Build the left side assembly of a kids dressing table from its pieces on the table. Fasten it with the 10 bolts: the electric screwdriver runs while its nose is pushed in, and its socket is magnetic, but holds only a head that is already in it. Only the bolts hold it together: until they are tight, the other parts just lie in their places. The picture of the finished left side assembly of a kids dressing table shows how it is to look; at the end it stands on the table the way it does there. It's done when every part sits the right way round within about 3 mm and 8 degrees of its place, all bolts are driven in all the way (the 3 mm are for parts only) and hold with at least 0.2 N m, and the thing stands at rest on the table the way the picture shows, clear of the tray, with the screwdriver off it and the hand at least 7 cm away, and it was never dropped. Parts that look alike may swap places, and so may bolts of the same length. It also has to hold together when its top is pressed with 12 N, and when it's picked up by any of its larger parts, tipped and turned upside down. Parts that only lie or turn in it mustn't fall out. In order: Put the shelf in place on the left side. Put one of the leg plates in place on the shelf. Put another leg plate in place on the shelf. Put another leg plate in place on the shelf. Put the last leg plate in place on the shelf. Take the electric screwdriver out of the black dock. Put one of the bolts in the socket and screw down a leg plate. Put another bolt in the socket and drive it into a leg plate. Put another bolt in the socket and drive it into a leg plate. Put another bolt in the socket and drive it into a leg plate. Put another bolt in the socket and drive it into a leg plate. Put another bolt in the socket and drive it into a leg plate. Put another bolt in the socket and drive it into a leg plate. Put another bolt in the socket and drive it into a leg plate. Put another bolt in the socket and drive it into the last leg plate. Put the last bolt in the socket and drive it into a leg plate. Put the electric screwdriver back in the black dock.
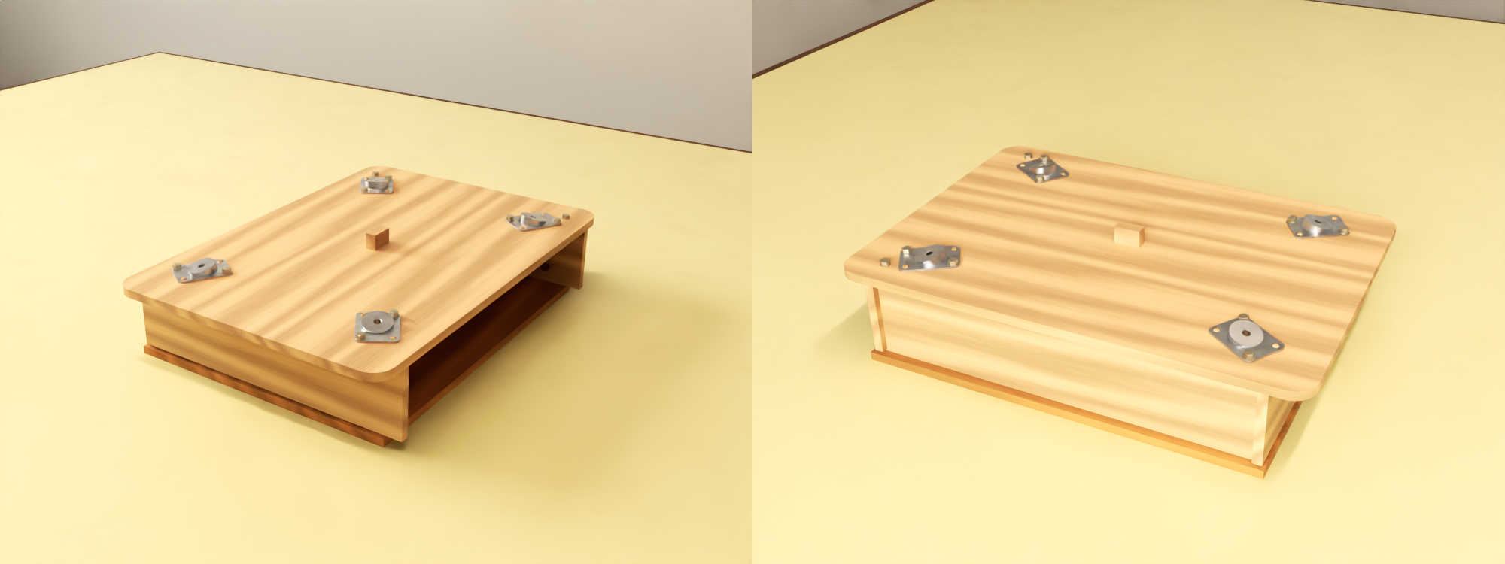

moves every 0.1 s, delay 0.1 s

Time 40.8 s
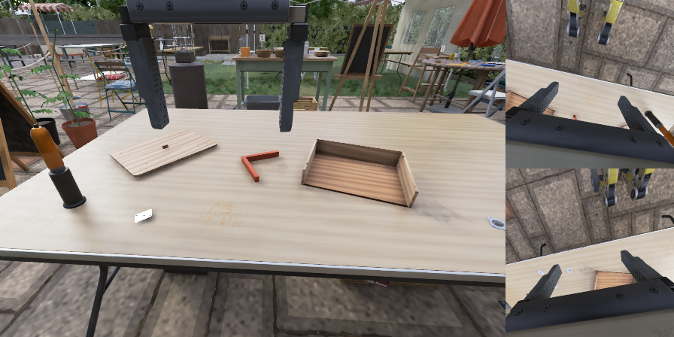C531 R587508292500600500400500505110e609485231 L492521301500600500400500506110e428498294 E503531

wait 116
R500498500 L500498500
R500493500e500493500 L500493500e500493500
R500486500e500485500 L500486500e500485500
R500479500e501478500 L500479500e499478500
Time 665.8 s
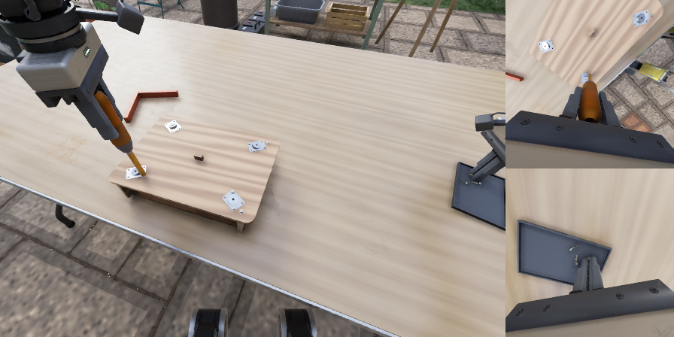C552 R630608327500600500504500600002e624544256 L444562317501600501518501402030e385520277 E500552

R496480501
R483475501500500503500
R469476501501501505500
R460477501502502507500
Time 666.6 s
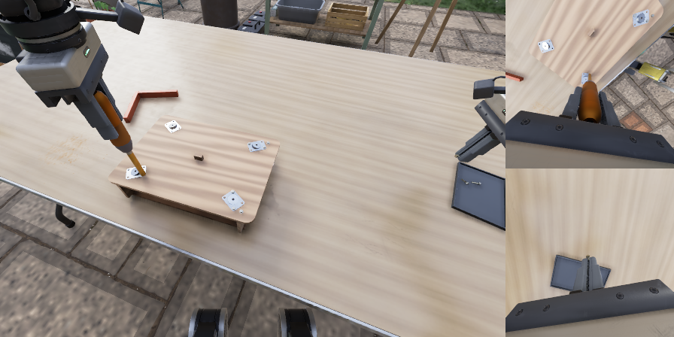C552 R608590328488599505507496600002e625540254 L444562316501600501518501402030e385520277 E500552

R451482502501502508500
R451486502502502509500
R450490502502502509500
R449494502502502509500
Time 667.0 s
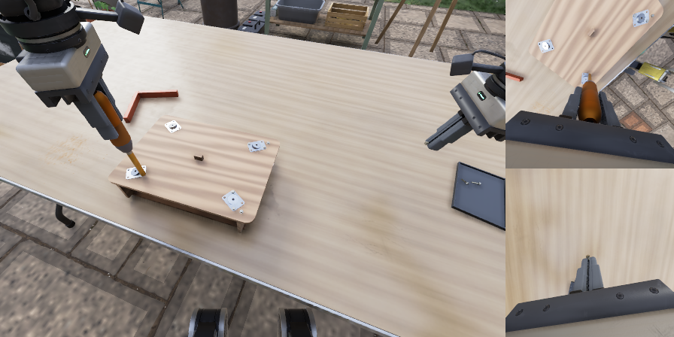C552 R587582328476597508511495599002e624541257 L444562316501600501518501402030e385520277 E500552

R448497502502502509500
R448499502502503509500
R448500502502503509500
R448500501502502509500e490509515
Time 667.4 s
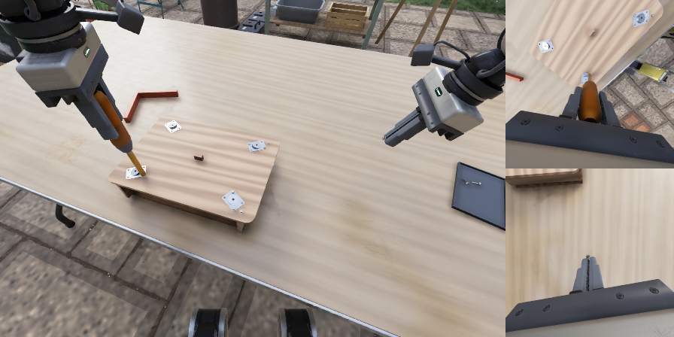C552 R564580329464592512515494599002e621546263 L444562316501600501518501402030e385520277 E500552

R448500501502502509500
R448499502502502509500
R449499502501502510500
R449499502501502509500
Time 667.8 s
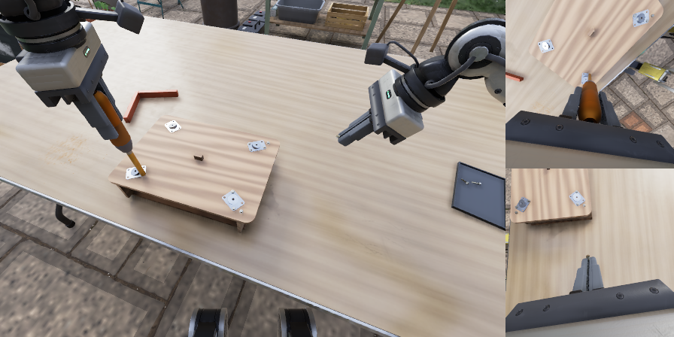C552 R541580329452586516520493598002e615551270 L444562316501600501518501402030e385520277 E500552

R449499502502502509500
R448498502502502509500
R448499502501502509500
R449501502501502509500
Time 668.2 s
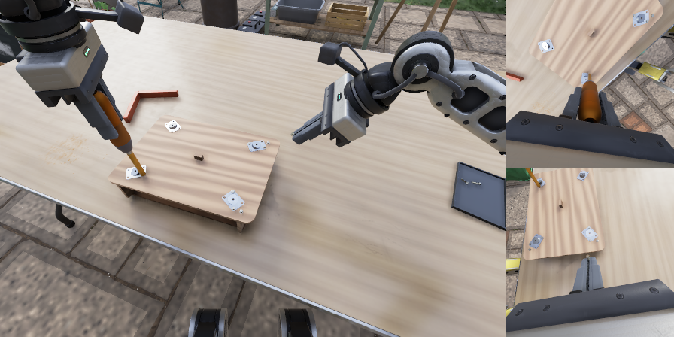C552 R518579330441579519523494597002e606557278 L444562316501600501518501402030e385520277 E500552

R450503502502502509500
R450505502502502509500
R450505502501501509500
R450507502501501509500
